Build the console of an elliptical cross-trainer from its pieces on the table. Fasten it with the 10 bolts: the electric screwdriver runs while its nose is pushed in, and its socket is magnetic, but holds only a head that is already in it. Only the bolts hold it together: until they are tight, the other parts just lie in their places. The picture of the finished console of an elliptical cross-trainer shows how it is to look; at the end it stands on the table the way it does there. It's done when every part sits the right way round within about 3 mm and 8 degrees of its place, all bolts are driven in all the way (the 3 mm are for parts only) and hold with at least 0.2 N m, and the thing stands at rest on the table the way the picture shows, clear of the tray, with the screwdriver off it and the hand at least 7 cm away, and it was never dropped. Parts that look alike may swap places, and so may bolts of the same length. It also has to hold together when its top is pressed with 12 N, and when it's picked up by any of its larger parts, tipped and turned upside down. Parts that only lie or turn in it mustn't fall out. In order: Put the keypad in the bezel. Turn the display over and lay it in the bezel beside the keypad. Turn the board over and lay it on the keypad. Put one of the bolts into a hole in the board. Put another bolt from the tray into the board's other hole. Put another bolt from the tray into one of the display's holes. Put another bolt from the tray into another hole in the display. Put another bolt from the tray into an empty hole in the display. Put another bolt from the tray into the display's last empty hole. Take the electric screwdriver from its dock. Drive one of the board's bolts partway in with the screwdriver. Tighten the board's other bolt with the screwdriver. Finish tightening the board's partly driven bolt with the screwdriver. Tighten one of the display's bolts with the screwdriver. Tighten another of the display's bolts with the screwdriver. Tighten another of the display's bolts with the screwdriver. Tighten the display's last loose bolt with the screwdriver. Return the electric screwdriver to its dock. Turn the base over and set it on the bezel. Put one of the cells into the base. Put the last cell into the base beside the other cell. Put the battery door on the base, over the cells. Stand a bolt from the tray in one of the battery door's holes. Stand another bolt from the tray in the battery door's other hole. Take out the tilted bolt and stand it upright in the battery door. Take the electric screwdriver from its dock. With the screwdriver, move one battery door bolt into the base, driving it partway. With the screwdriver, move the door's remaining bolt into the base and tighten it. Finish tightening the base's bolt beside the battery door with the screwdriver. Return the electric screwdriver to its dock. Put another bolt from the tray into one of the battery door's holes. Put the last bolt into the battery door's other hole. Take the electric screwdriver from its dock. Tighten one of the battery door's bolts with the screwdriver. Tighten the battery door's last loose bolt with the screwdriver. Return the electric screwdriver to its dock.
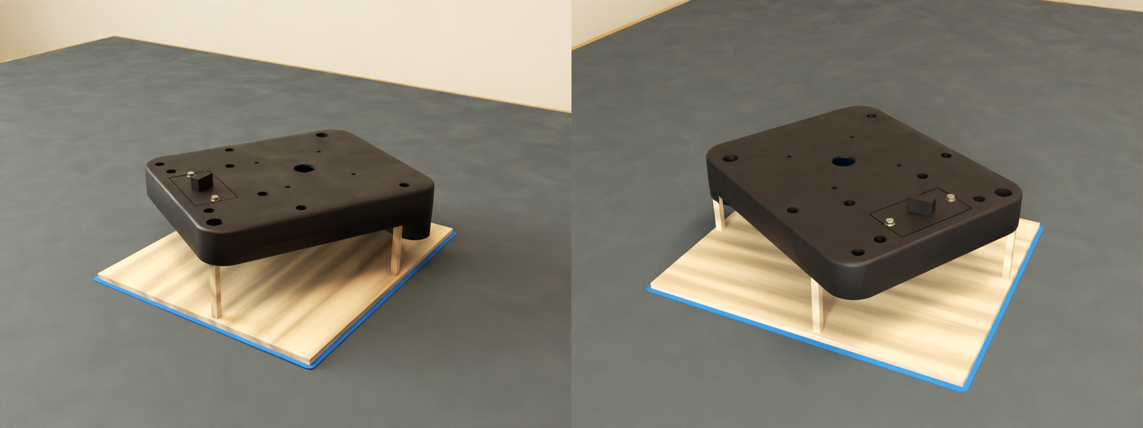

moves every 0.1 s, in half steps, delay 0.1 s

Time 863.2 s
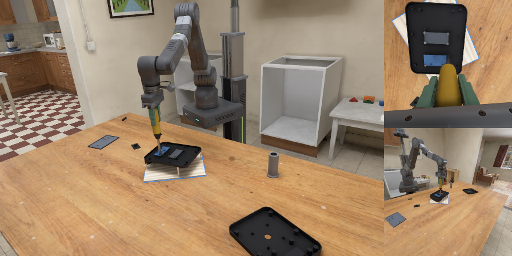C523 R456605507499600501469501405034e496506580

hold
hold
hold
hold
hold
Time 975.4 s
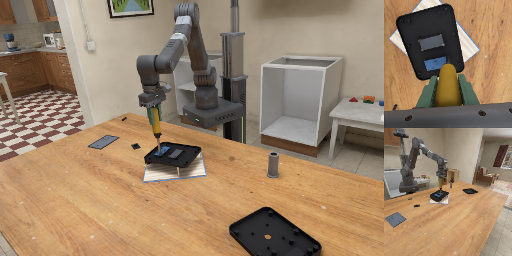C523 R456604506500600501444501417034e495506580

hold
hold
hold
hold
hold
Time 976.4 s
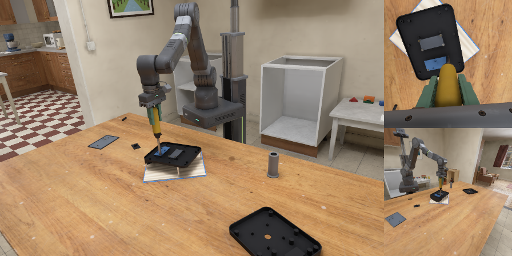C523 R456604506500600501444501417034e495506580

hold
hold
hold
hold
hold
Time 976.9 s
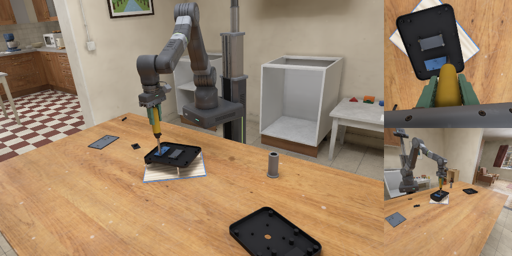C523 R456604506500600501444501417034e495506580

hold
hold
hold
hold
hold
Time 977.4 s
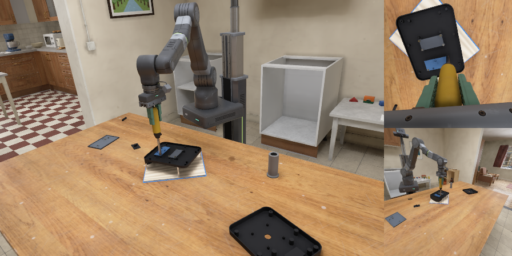C523 R456604506500600501444501417034e495506580

hold
hold
hold
R501498504
R501496508
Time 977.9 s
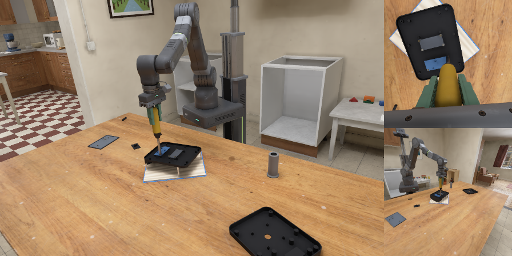C523 R456604506500600501444501417034e495506580

hold
hold
hold
hold
hold
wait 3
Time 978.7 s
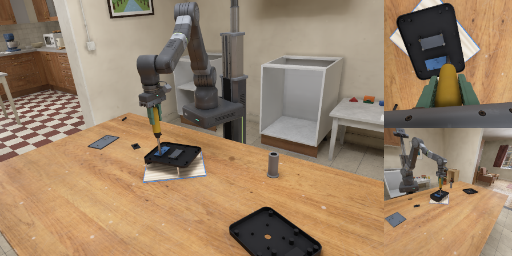C523 R456604507500600501444500417034e496506581

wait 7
R502500502
R502502502
hold
hold
hold
hold
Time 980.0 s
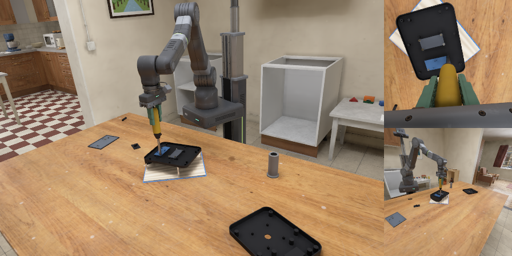C523 R456605507499600501444500417034e496506580

hold
hold
hold
hold
hold
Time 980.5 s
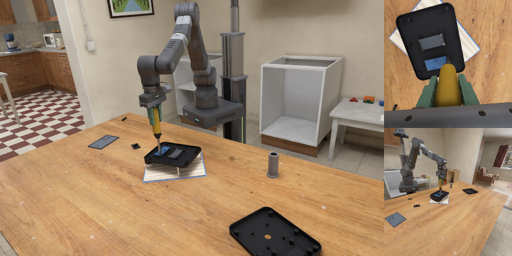C523 R456605507499600501444500417034e496506580

hold
hold
hold
hold
R502500502
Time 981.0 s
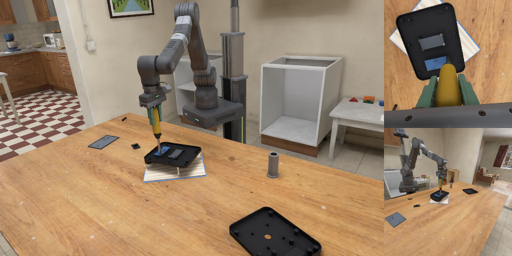C523 R456605507499600501444500417034e496506580

R502504502
R502506502
R500506502
R500506502
R501506504
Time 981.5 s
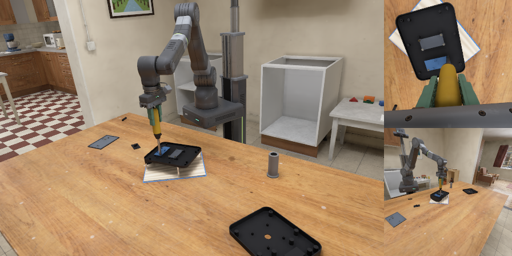C523 R456605507499600501445500417034e495506580

R501506504
R502506502
R500508502
hold
hold
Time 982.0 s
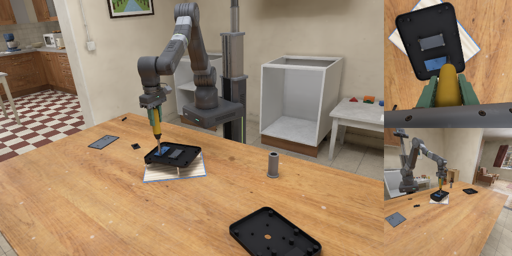C523 R456606507499600501445500417034e495506580

hold
R502508502
hold
R502508502
hold
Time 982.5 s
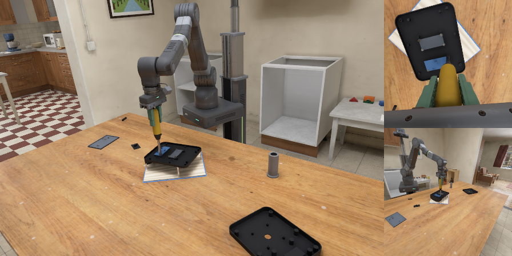C523 R456606507499600501445500417034e495506580

R500510502
hold
hold
hold
hold
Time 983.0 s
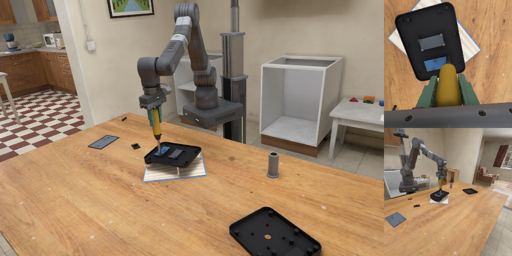C523 R456606507499600501445500417034e495506579

hold
hold
hold
hold
hold
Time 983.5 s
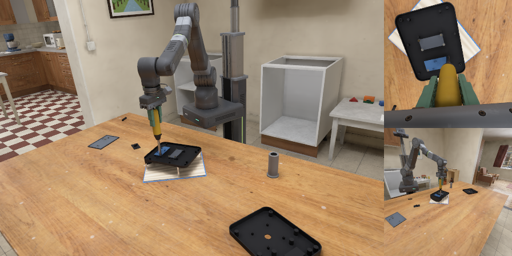C523 R456606507499600501445500416034e495507579

R501510504
hold
hold
R500510502
hold
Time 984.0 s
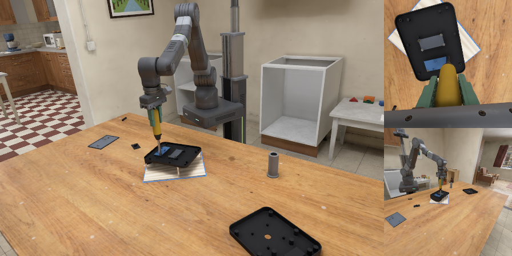C523 R456606507499600501445500417034e495506580

hold
hold
hold
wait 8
R502508502
R500504502500496500500
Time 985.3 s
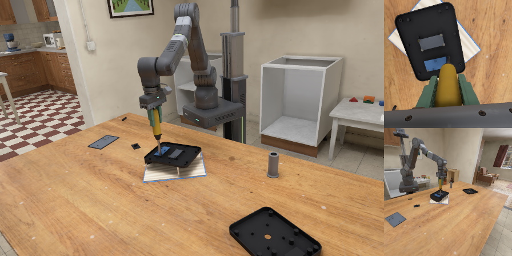C523 R456606507499600501445500417034e495506579

R500500502500494500500
R499498504500496500500
R501496504
R500496502
R500496502
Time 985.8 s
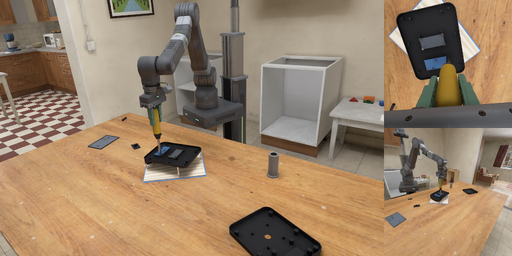C523 R456605507499600501447500415034e496506580

hold
R499494504
R499492504
R499490504
R499486504
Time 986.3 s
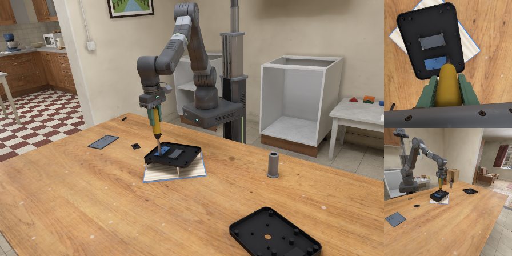C523 R456605507500600501447501415034e495506580

R499484504
R502480502
R503476505
R504474503
R506476501
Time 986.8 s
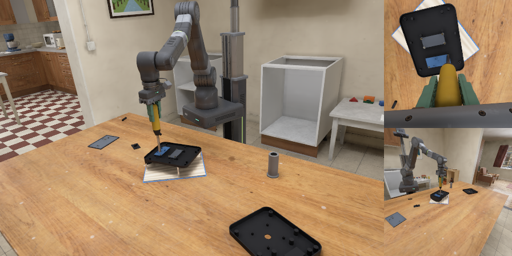C523 R456601507499600501447500415034e496505582

R506480499
R506484499
R504490501
hold
hold
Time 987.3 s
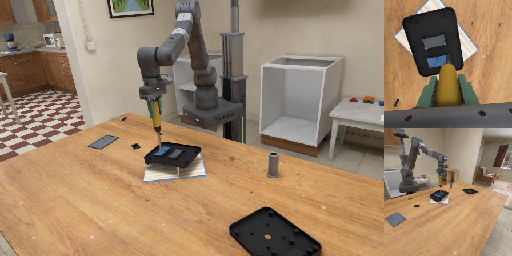C523 R457597507499600501447501415034e497504583

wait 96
R504492501
R508488499
R514490498
R517492497
R517494495
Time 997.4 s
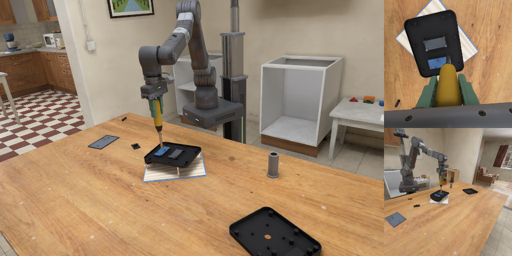C523 R459596506499600501447501415034e498504583

R517496495
R517496497
R517494497
R517494497
R519496495
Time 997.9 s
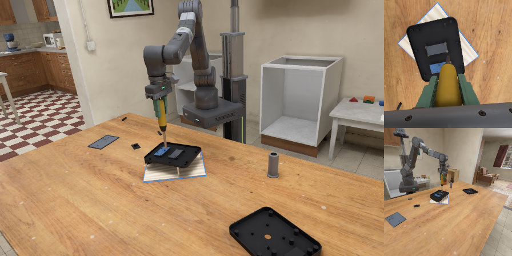C523 R464596504499600501447501415034e500504582

R517496495
R515494496
R510494500
hold
hold
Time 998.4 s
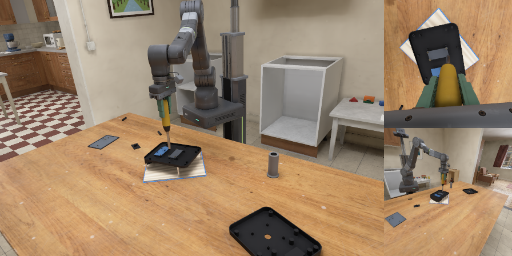C523 R467596502499600501447501415034e501504582

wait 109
R499498504
R491504507500502500500
R488512510500506500500
R493518507500506500500
R497520504500506500500
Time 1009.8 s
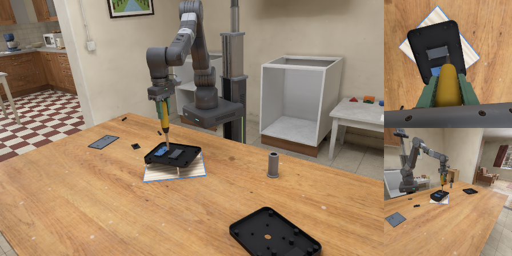C523 R465598503499600501445501417034e501504581

R500520502500506500500
R502518502500504500500
R502514502500504500500
R502508502
hold
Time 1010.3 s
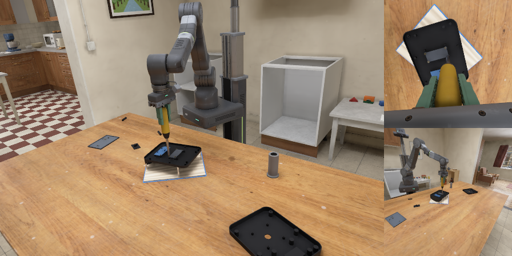C523 R465604503500600502441501419034e500506579

hold
hold
hold
hold
hold
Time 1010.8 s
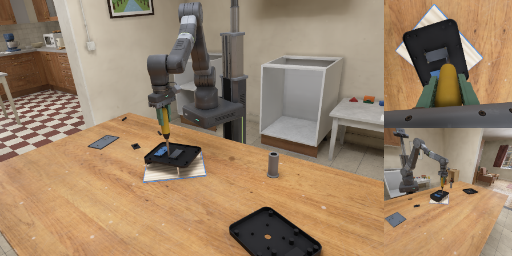C523 R465604503500600502441501419034e500506579

hold
hold
hold
hold
hold
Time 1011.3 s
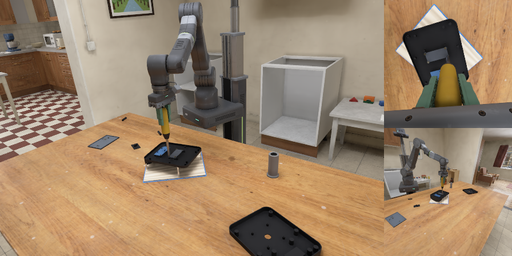C523 R465604503500600502441501419034e500506579

hold
hold
hold
hold
hold
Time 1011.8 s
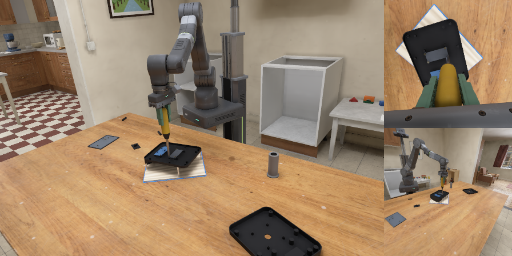C523 R465604503500600502441501419034e500506579

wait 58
R500494502
hold
hold
hold
hold
hold
hold
hold
hold
hold
hold
hold
hold
hold
hold
hold
R501500504
R501502504
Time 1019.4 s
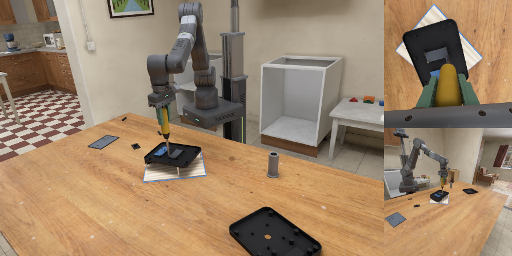C523 R465604503500600502441501419034e500506579

R499500504
R500500502
hold
hold
hold
hold
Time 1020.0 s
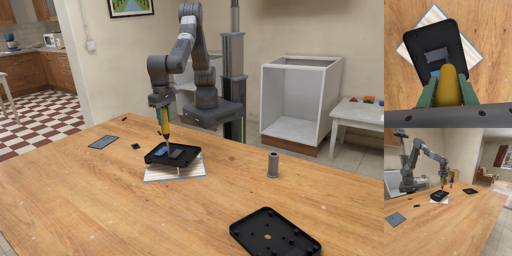C523 R465605503500600502441501419034e500506579

hold
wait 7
R500500502500510502500
R500498502500526502500
R497498504500534502500
R497498504500536500500
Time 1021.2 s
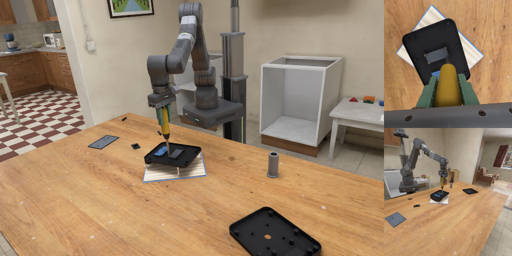C523 R465605503500600502434501425034e500506578

R498498502500536502500
R498498500500536502500
R498500500500536502500
R498500502500536502500
R498500502500536502500
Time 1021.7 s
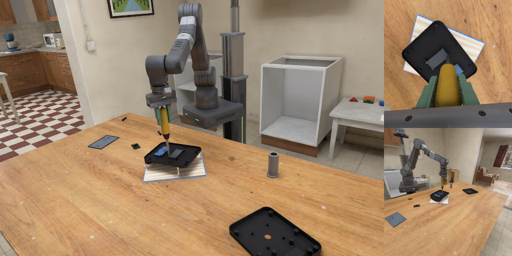C523 R465605503501600503412503452034e499507578

R498498502499536504500
R498498502499526504500
hold
hold
hold
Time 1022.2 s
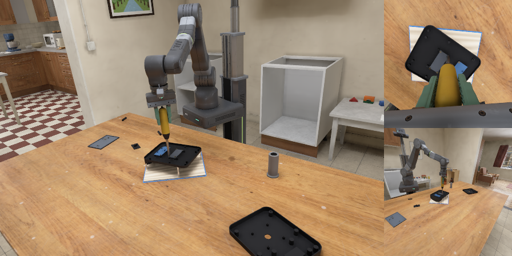C523 R465605503502600503403503476034e499507577

hold
hold
hold
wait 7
R499494504
R499486504
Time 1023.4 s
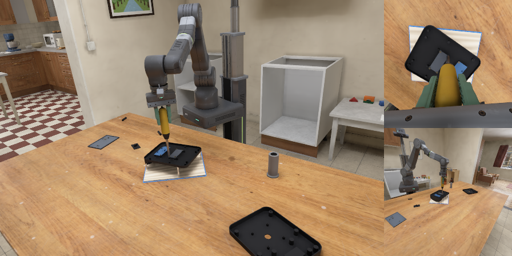C523 R465604503502600503403502476034e499507578

R501472504
R501458506
R503456505
R505466497
R503480492
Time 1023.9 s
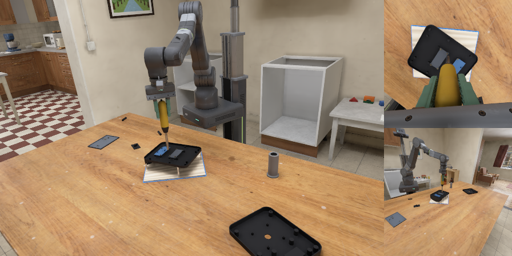C523 R465597503501600503403502476034e500505580

R503492490
R503496494
hold
hold
hold
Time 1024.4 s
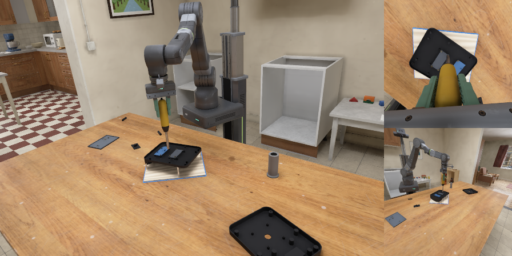C523 R466595501501600503403502476034e500506579

hold
hold
hold
hold
hold
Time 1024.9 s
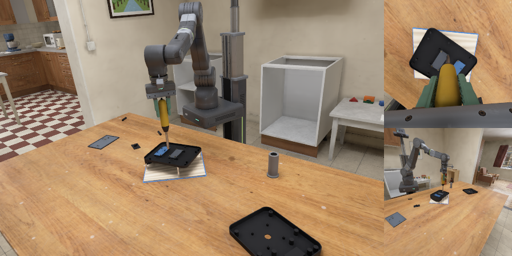C523 R466595501501600503403502476034e500506579

hold
hold
hold
hold
hold
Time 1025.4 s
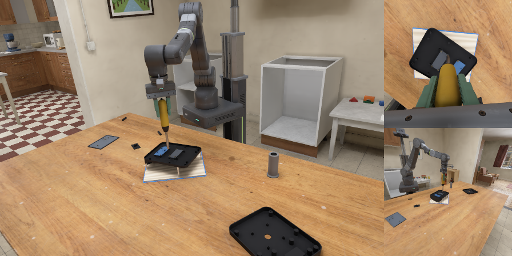C523 R466595501501600503403502476034e500506579

hold
hold
hold
hold
hold
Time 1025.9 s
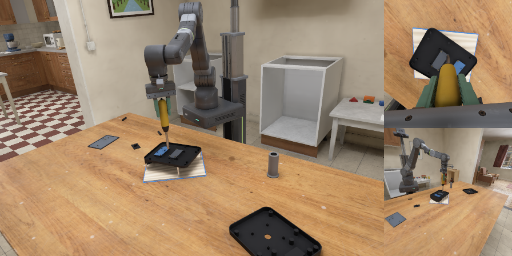C523 R466595501501600503403502476034e500506579

hold
hold
hold
hold
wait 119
R504496503500494502500
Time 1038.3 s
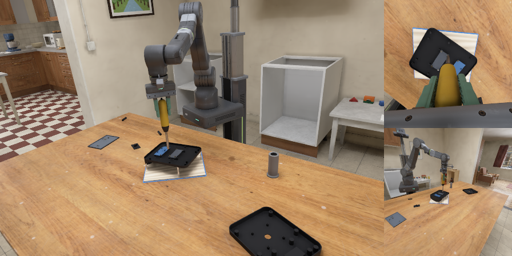C523 R466595501501600503403502476034e500506579

R510496502499484504500
R514496502501474506500
R516496502503468507500
R516496502505464509500
R518496503503464509500
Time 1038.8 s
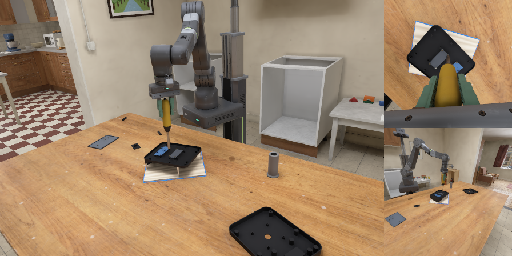C523 R468595501495600504410497456034e502505580

R520496503503466507500
R517498505505466507500
R516498504505464509500
R516498502505464509500
R518498503505466507500
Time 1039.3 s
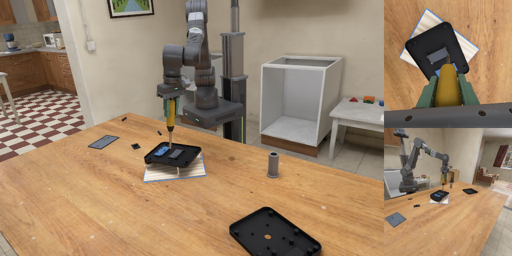C523 R473596501486599504431493428034e507504580

R518500503505466507500
R517500507505466507500
R517498507507466509500
R516498504507466509500
R514500504505470507500
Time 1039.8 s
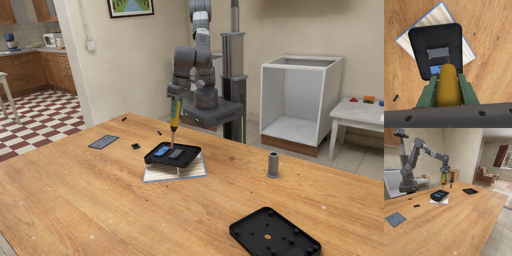C523 R478596501477597504460494409034e511503582

R511500506503476505500
R507502505504484503500
R503502505502492502500
hold
hold
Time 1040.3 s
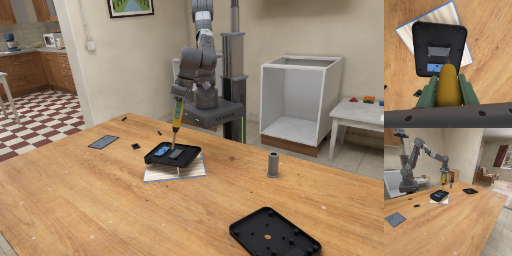C523 R480598502473596503476496403034e513502582

R500496502500500500500
hold
hold
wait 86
R497500504
R489508506
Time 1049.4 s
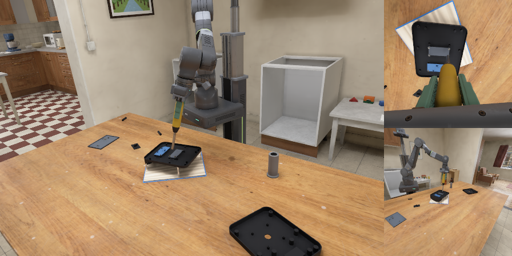C523 R479598502473596503476496403034e513502582

R483516505
R486522502
R492522501
R496516501
R497508504
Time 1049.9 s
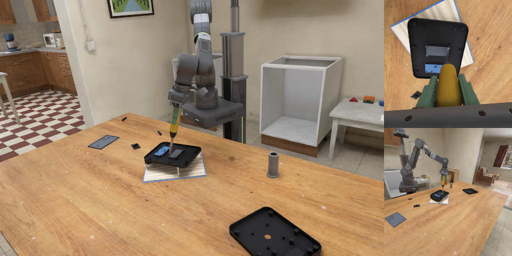C523 R476604502473596503475496403034e511504580

hold
R500498502
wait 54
R499498504
R499498506
hold
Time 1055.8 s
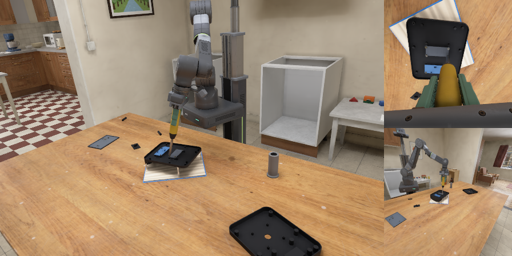C523 R476605502473596503475496403034e511505579

hold
hold
hold
hold
hold
hold
hold
hold
hold
hold
hold
hold
hold
R502496502
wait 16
R500500502
R500504502
R501504504
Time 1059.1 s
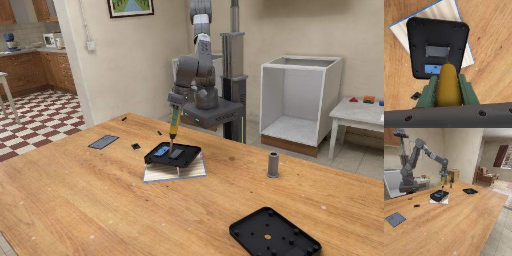C523 R476605502473596503475496403034e511505579

R499500504
hold
hold
hold
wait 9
R500500502498508502500
